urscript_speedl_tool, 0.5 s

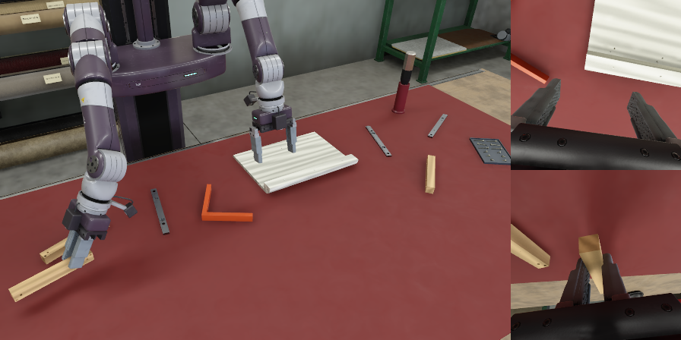R -387 723 677, -38 85 -37, 69 -1 -72, 21. L 60 652 1000, 11 98 -19, 87 0 49, 94. Base. Camera 1543, 1 58 81, 100 -1 0

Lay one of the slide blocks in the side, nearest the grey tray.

speedl(in_tool([0.014, -0.180, -0.072, 0.00, 0.00, 0.00]), a=5) # right
rq_move(255) # right
speedl(in_tool([0.001, 0.000, -0.001, 0.00, 0.00, 0.00]), a=5) # left
rq_move(0) # left
set_base([0.000, 0.000, 0.000])
